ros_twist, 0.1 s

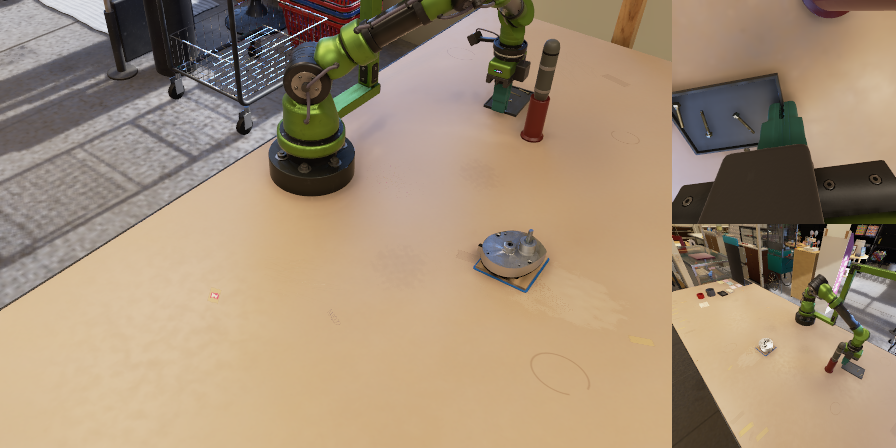R 176 431 17, 0 1 -100, 11 -99 -1, 3. Camera 749 -820 841, -48 57 -66, 77 64 0

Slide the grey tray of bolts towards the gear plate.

twist: {linear: {x: -0.072, y: -0.170, z: 0.031}, angular: {x: 0.06, y: 0.05, z: -0.43}}
gripper: {position: 0.000}
